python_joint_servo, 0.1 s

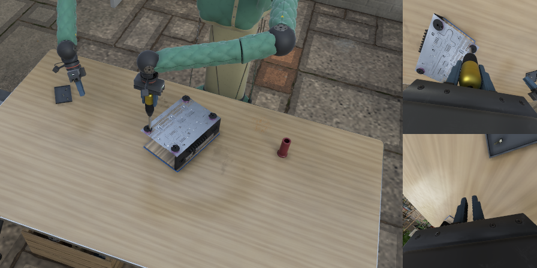R joints 87 75 -111 99 -76 40 76, 744 -519 84, 32 39 -86, -81 -37 -46, 12. L joints 98 12 -100 77 -81 83 -116, 863 -122 293, 0 0 -100, 0 -100 0, 37. Torso joints 709. Base. Camera 1972 364 1554, -62 -15 -77, -31 95 7
right.servo_j([1.522, 1.314, -1.944, 1.735, -1.323, 0.698, 1.318])
right.gripper.move(0.012)
left.servo_j([1.703, 0.204, -1.746, 1.350, -1.418, 1.447, -2.016])
left.gripper.move(0.037)
torso.move(0.709)
base.move(0.000, 0.000, 0.000)

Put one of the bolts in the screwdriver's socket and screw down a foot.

right.servo_j([1.551, 1.298, -1.968, 1.697, -1.366, 0.804, 1.570])
left.servo_j([1.703, 0.204, -1.745, 1.350, -1.417, 1.448, -2.016])
left.gripper.move(0.001)
